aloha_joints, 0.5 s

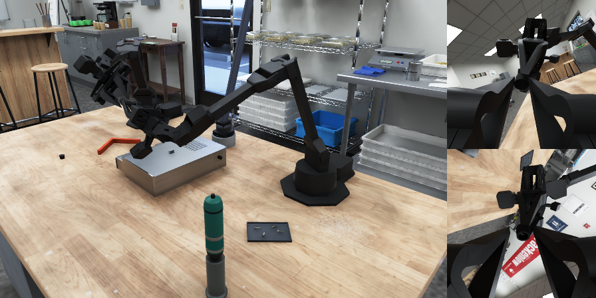R joints 43 28 59 52 42 -8, 463 48 304, 20 91 -37, -56 42 71, 32. L joints 29 21 99 127 68 15, 462 72 297, 16 -94 30, -82 -30 -50, 19. Camera 943 953 587, -64 -65 -41, -71 71 -2
[0.509, 0.370, 1.725, 2.214, 1.194, 0.266, 0.28, 0.744, 0.485, 1.038, 0.913, 0.732, -0.145, 0.48]

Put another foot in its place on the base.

[0.509, 0.370, 1.725, 2.214, 1.194, 0.266, 0.24, 0.744, 0.481, 1.038, 0.911, 0.733, -0.143, 0.48]
